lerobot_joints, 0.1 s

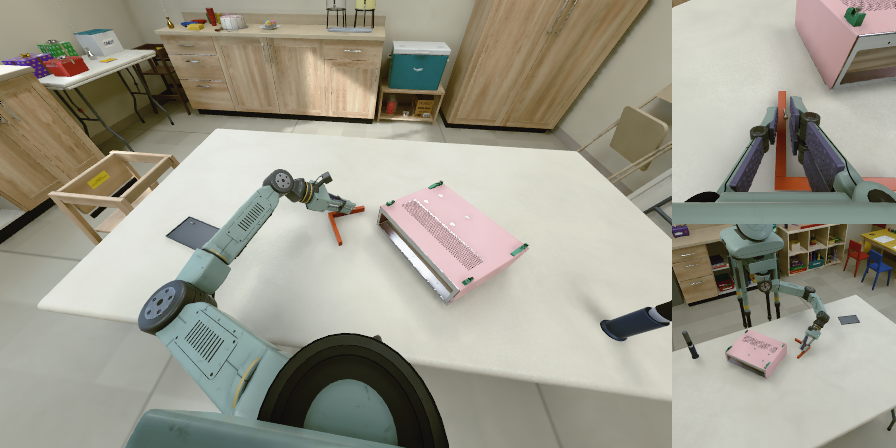R joints -75 70 85 97 64 60 56, 779 47 46, 34 -76 -55, -91 -41 0, 14. Torso joints 606. Base. Camera 233 10 573, 65 9 -75, 13 -99 0
{"j1.pos": -75.4, "j2.pos": 70.3, "j3.pos": 84.6, "j4.pos": 96.7, "j5.pos": 64.4, "j6.pos": 60.1, "j7.pos": 56.5, "grip.pos": 12, "t1.pos": 606.5, "forward.pos": 0.0, "left.pos": 0.0, "turn_left.pos": 0.0}

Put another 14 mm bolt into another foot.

{"j1.pos": -78.1, "j2.pos": 60.0, "j3.pos": 82.1, "j4.pos": 93.4, "j5.pos": 58.5, "j6.pos": 61.2, "j7.pos": 67.7, "grip.pos": 12, "t1.pos": 606.7, "forward.pos": 0.0, "left.pos": 0.0, "turn_left.pos": 0.0}
